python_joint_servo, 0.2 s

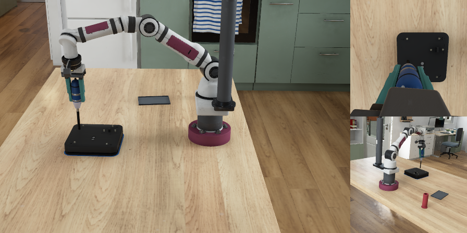R joints -12 49 55 -38 96 82, 508 68 191, -2 -16 -99, -99 13 0, 34. Camera 144 1802 893, 0 -91 -41, -100 0 1
arm.servo_j([-0.206, 0.847, 0.957, -0.666, 1.671, 1.429])
arm.gripper.move(0.034)

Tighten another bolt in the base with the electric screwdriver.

arm.servo_j([-0.281, 0.902, 0.862, -0.679, 1.729, 1.435])
arm.gripper.move(0.000)
